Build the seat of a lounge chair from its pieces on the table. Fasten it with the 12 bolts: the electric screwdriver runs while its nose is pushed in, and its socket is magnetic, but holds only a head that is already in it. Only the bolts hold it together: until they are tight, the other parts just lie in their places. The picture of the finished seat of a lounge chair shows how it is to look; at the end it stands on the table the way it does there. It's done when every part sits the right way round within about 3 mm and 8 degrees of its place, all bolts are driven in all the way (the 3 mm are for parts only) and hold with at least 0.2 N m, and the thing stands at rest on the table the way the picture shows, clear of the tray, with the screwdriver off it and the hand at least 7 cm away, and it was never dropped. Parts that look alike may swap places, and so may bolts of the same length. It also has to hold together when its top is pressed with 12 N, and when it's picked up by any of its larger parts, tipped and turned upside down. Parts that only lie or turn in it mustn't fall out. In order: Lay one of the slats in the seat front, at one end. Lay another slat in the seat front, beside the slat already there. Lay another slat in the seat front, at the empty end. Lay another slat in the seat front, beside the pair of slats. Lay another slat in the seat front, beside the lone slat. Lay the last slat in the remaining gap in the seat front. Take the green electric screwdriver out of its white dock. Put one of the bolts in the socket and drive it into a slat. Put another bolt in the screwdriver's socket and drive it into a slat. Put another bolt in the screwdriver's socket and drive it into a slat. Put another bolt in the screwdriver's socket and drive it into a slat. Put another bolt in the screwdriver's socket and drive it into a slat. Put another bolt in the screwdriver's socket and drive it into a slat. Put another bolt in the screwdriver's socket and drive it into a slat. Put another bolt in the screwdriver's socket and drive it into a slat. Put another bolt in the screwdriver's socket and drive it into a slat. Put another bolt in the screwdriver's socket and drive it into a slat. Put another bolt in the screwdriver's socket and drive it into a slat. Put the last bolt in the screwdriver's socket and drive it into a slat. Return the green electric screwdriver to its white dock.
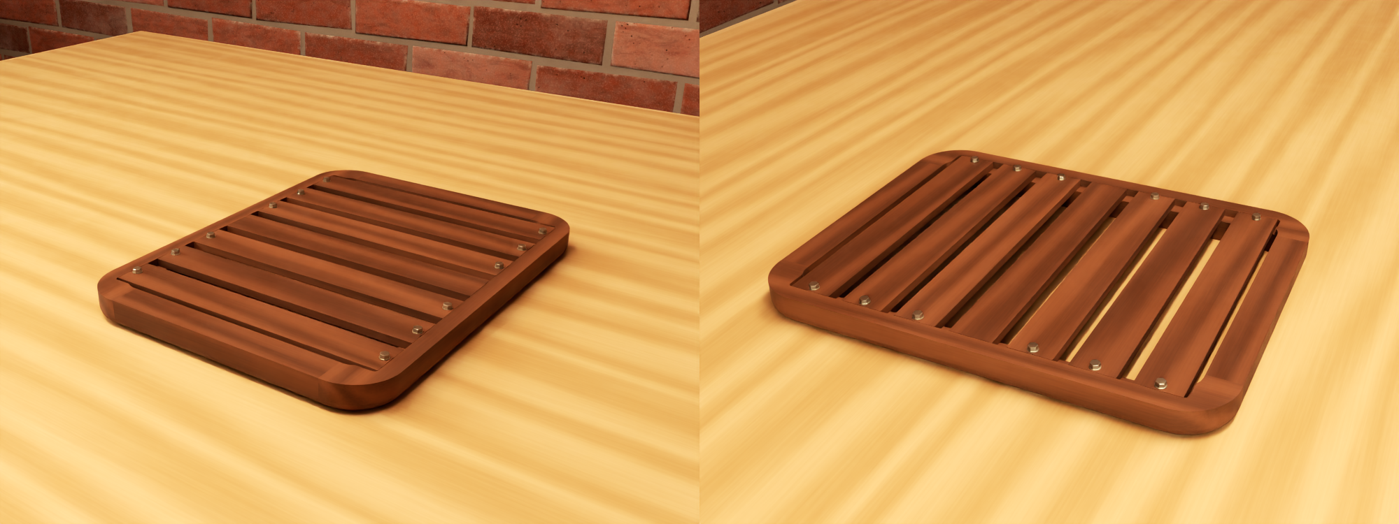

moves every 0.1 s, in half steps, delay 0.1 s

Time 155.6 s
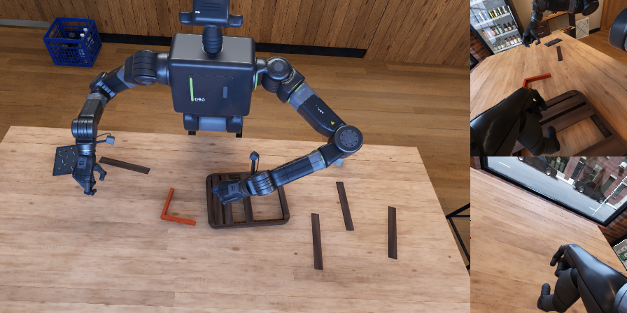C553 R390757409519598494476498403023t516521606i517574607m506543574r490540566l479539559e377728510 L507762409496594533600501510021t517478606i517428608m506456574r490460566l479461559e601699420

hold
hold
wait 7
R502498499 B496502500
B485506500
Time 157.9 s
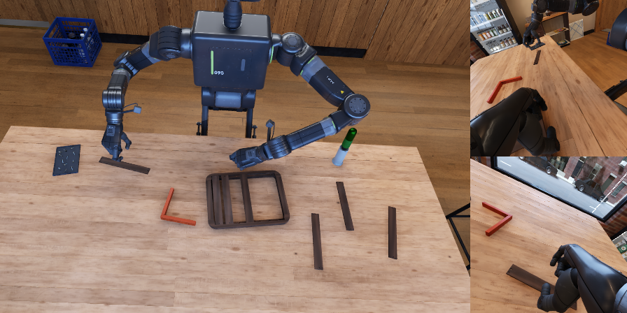C553 R405758446519598494476499403023t516521606i517574607m506543574r490540566l479539559e392728547 L522762446496594533600501510021t517478606i517428608m506456574r490460566l479461559e616699458

hold
hold
hold
hold
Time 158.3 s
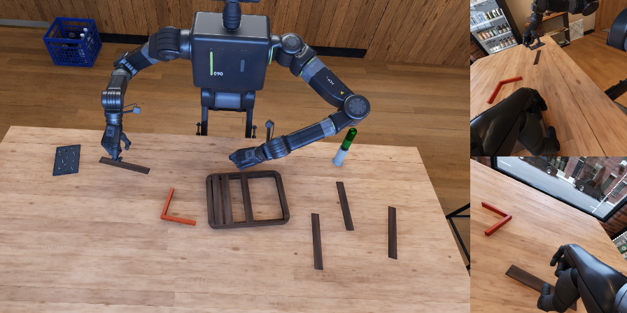C553 R405757446519598494476498403023t516521606i517574607m506543574r490540566l479539559e393728548 L522762447496595532600501510021t517478606i517428608m506456574r490460566l479461559e617699458

hold
hold
hold
hold
hold
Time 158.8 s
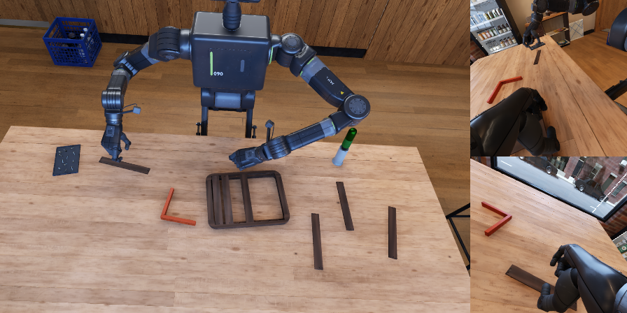C553 R405757446519598494476498403023t516521606i517574607m506543574r490540566l479539559e393728547 L522762447496594533600501510021t517478606i517428608m506456574r490460566l479461559e617699458

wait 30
R500506500
R500520500
R500538500
R500552500
R499558498
